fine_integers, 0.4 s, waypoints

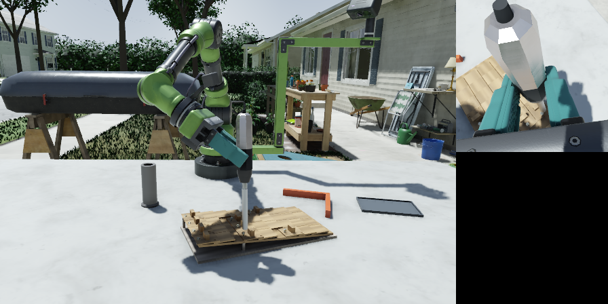R 521 46 194, 24 79 -57, 97 -24 7, 30. Camera 1157 4 359, -97 2 -24, 2 100 1
52063,4619,19422,-18579,-15102,-10427,2971

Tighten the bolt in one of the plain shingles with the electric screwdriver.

50954,3962,18697,-18146,-15236,-11136,112
